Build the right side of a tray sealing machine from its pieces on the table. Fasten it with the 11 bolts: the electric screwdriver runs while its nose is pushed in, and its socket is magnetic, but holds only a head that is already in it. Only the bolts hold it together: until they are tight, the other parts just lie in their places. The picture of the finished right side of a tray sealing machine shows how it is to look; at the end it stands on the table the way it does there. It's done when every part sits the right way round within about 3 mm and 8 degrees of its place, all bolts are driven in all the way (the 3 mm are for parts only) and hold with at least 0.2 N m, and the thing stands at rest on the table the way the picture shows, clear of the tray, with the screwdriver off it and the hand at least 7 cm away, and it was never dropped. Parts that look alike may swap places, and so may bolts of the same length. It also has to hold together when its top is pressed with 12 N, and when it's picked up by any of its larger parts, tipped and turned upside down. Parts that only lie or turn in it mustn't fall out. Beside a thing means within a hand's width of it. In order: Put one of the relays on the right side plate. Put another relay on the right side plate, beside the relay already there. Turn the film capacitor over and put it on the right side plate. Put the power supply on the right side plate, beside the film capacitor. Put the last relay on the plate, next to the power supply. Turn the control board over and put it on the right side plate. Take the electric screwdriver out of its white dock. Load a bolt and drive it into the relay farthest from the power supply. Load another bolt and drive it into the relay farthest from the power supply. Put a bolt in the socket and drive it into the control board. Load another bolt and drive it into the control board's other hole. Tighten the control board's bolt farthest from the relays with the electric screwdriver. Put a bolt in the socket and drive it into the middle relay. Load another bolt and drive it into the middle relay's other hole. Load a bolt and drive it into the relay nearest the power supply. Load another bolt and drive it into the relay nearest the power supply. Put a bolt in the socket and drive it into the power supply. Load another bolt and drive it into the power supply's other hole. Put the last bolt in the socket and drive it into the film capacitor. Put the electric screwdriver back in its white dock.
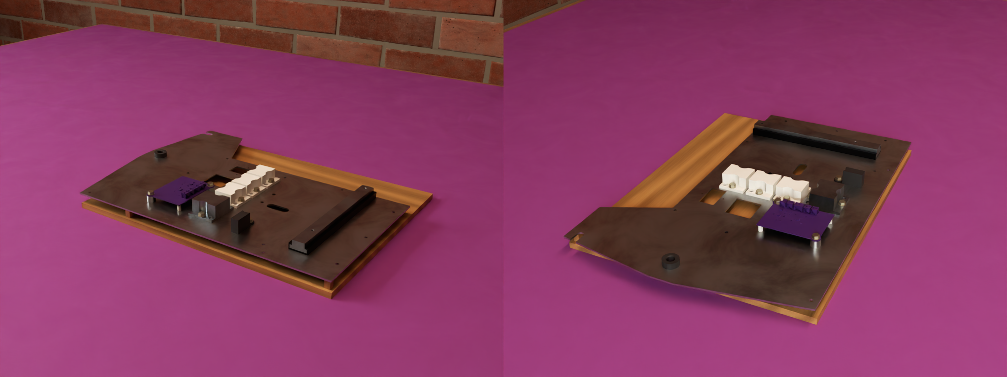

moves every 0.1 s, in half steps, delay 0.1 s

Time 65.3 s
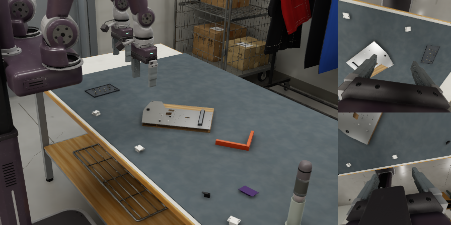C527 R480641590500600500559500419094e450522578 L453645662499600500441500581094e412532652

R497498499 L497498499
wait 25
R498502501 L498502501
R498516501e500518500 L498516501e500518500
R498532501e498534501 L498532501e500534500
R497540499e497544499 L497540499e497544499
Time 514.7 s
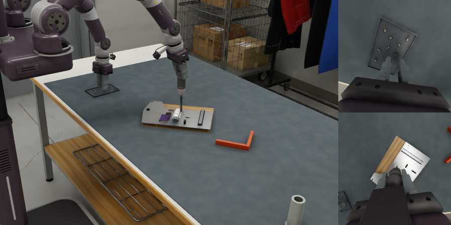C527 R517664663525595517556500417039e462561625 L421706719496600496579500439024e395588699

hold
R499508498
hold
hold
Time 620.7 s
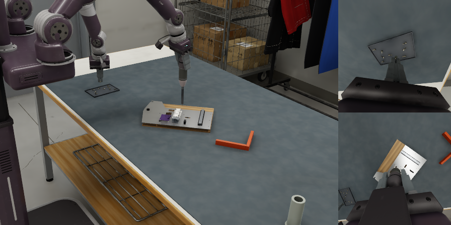C527 R519654664523596518557501418036e460556622 L417697724495597522402499482002e394578693

hold
hold
hold
hold
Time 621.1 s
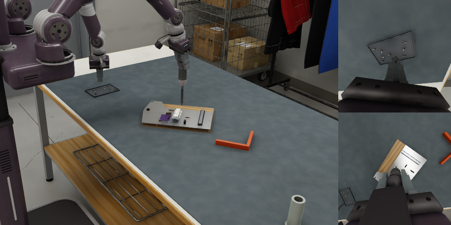C527 R518654664523596517557501418036e460556622 L417697724495597522402500482002e394578693

hold
hold
hold
hold
hold
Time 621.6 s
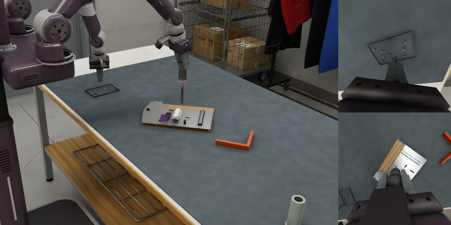C527 R518654664523596517557501418036e460556622 L417697724495597522402500482002e394578693

hold
hold
hold
hold
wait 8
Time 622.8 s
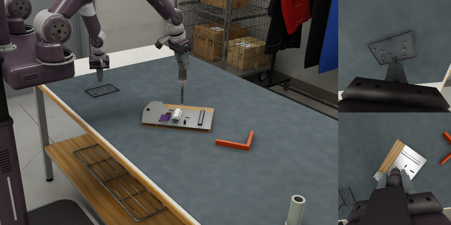C527 R518654664523596517557501418036e460556622 L417697724495597522402500482002e394578693

hold
hold
hold
hold
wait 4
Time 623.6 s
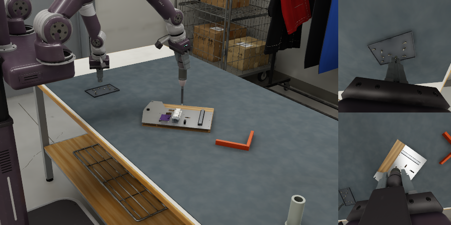C527 R518654664523596517557501418036e460556622 L417697724495597522402500482002e394578693

hold
hold
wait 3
L498510496
L499526494500502500500
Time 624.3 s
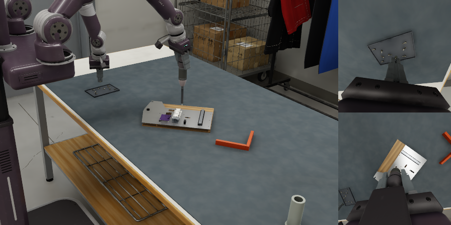C527 R518654664523596517557501418036e460556622 L417697724495597522402500482002e394578693

L502538490
L504540489
L503534492499502498500
L500524496
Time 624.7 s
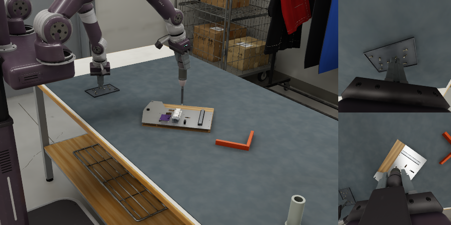C527 R519654664523596517557501418036e460556622 L418706722495597522401499483002e396586693

L499516498
L497510499502500499514
L497506499502500499508
L499502498500500500504
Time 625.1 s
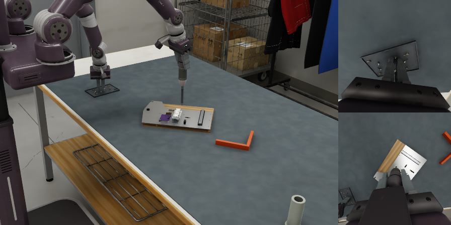C527 R518654664523596517557501418036e460556622 L418710722496597522401499484012e396590693

L499496498496500500500
L498490501490500498507
L496486502483500497500
L496484502480500496503
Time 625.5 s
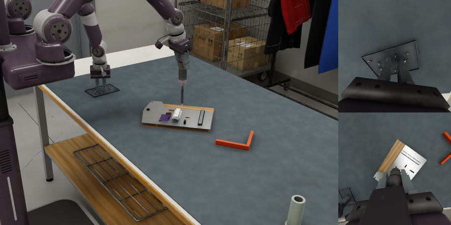C527 R519654664523596518557501418036e460556622 L418709722497598517401499484021e397589695

L497484503483500497500
L498488501488500499500
L499492498493500499500
hold
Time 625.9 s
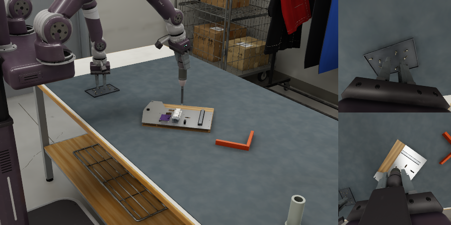C527 R518654664523596517557501418036e460556622 L418706722499600506401500484024e400583703

hold
L497498499
hold
hold
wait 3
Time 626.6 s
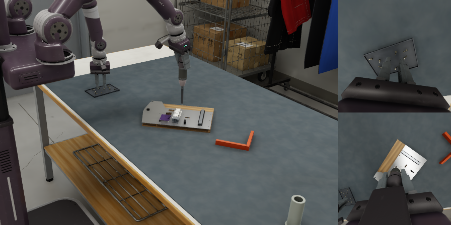C527 R518654664523596517557501418036e460556622 L418706722499600505401500484024e401583704

hold
hold
hold
hold
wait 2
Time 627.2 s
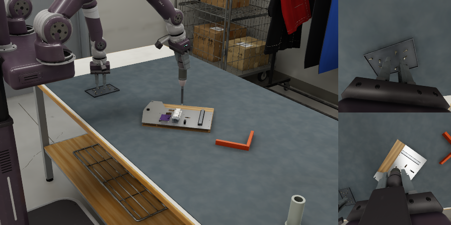C527 R518654664523596517557501418036e460556622 L418706722499600505401500484024e401583704

hold
hold
hold
hold
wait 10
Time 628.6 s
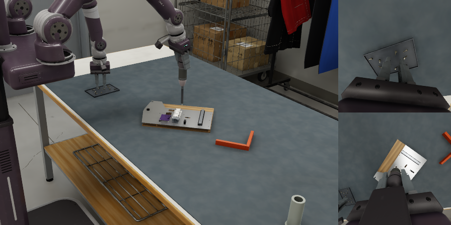C527 R518654664523596517557501418036e460556622 L418706722499600505401500484024e401583704

hold
hold
hold
hold
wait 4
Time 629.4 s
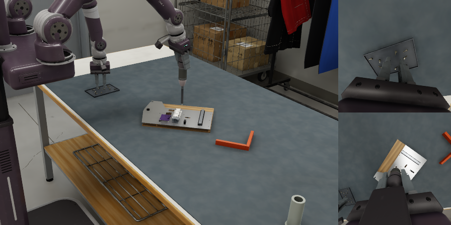C527 R518654664523596517557501418036e460556622 L418706722499600505401500484024e401583704

hold
hold
hold
hold
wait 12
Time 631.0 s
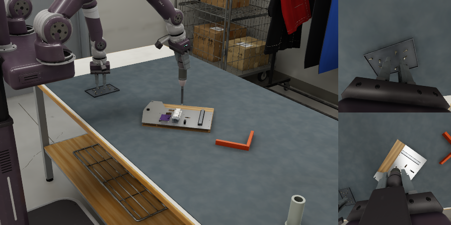C527 R518654664523596517557501418036e460556622 L418706722499600505401500484024e401583704

hold
hold
hold
hold
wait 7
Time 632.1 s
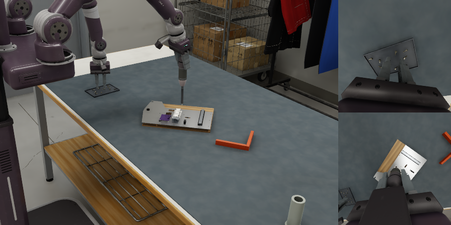C527 R518654664523596517557501418036e460556622 L418706722499600505401500484024e401583704

hold
hold
hold
hold
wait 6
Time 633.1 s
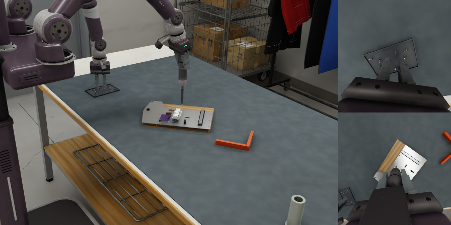C527 R518654664523596517557501418036e460556622 L418706722499600505401500484024e401583704

hold
hold
hold
hold
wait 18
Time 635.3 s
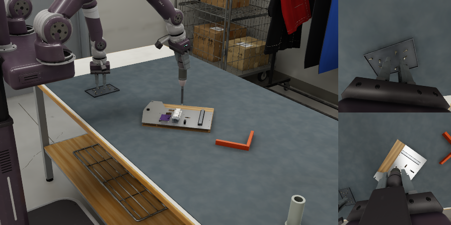C527 R518654664523596517557501418036e460556622 L418706722499600505401500484024e401583704

hold
hold
hold
hold
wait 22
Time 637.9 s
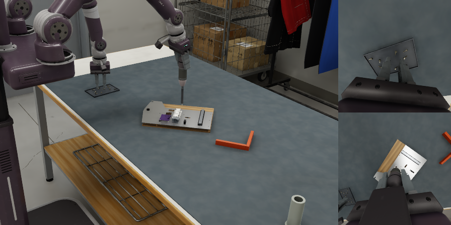C527 R518654664523596517557501418036e460556622 L418706722499600505401500484024e401583704

hold
hold
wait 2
R497502499498500501500
R499516498495500503500
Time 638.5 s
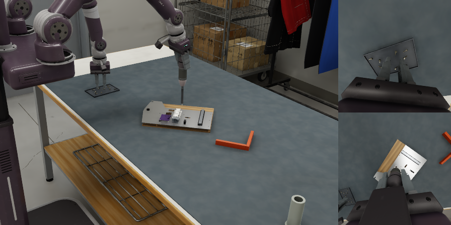C527 R518654664523596517557501418036e460556622 L418706722499600505401500484024e401583704

R499524498495500503500
R499522498
R497512499
R497502497500500500500
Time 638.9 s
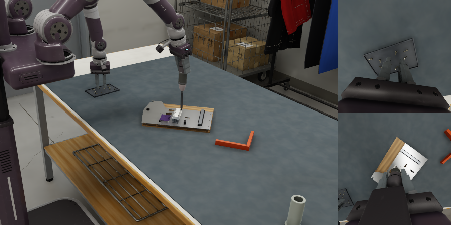C527 R519660664522597514557499418036e461561624 L418706722499600505401500484024e401583704

hold
hold
hold
hold
hold
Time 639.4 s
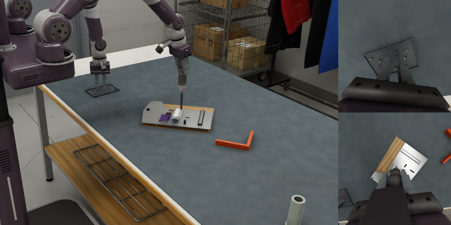C527 R519660663522597514557499418036e461561624 L418706722499600505401500484024e401583704

R497496499
hold
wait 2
R499498498
R499502498
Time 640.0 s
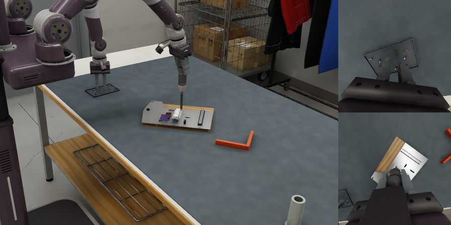C527 R519660664522597514557499418036e462561624 L418706722499600505401500484024e401583704

R498504496
R497502497
R496500500
R496500500
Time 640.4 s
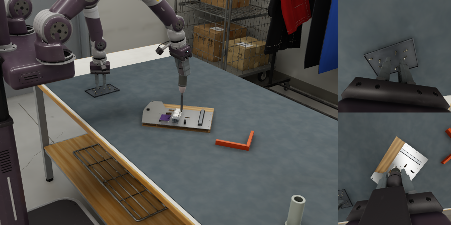C527 R519661663522597514557499418036e462562624 L418706722499600505401500484024e401583704

hold
hold
hold
hold
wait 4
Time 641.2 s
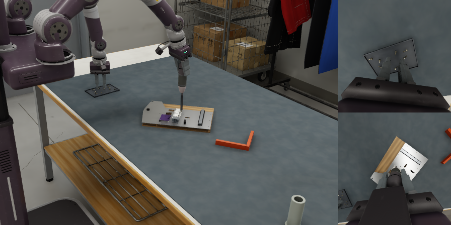C527 R519661663522596514557499418036e462562624 L418706722499600505401500484024e401583704

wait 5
R497498497
R497496499
hold
hold
hold
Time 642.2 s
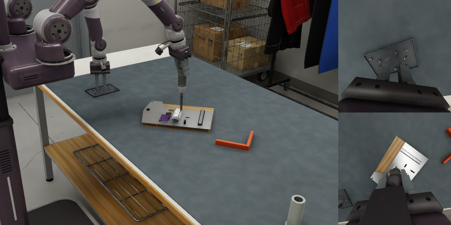C527 R518662663521597514557499418036e462562624 L418706722499600505401500484024e401583704

R497494499
R495494498
R497496497
R498498496
